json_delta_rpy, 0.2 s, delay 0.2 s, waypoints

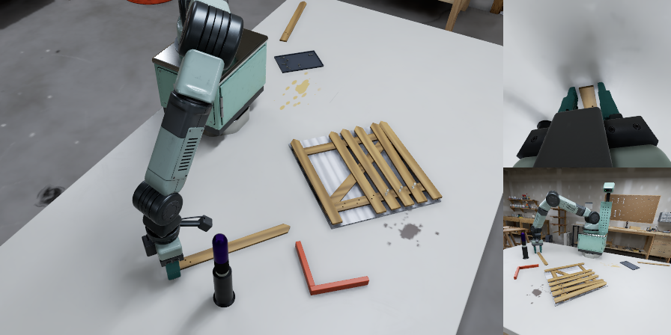R 213 -501 13, 0 -1 -100, -81 59 0, 40. Camera 681 -920 958, -36 59 -72, 85 52 0

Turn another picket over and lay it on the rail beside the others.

{"arm": {"position": {"x": 9.2, "y": 11.5, "z": 0.0}, "rotation": {"roll": 0.0, "pitch": 0.3, "yaw": 0.1}}}
